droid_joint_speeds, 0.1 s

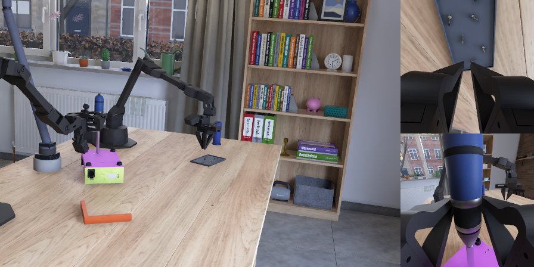R joints 78 15 119 1 -48 -1, 181 71 974, 23 97 9, 97 -23 0, 34. L joints 12 27 82 3 72 70, 518 363 829, -2 -4 -100, 85 -52 1, 10. Camera 897 -1465 1298, -21 95 -22, 97 23 7

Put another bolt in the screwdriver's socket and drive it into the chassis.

[0.00, 0.00, 0.00, 0.00, 0.00, 0.00, 0.55, -0.17, 0.12, 0.04, -0.14, -0.16, 0.21, 0.85]
